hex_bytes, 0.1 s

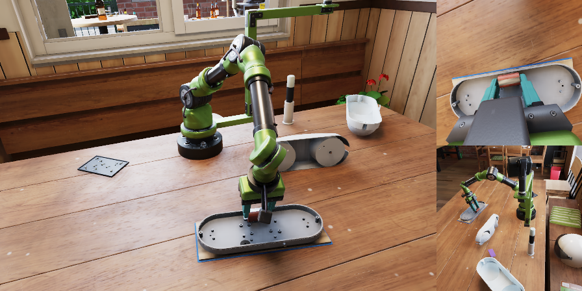R 74 507 574, -4 94 35, 99 -1 13, 47. Camera 556, -2 49 87, 100 5 0

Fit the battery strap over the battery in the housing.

80780780A80080080087B
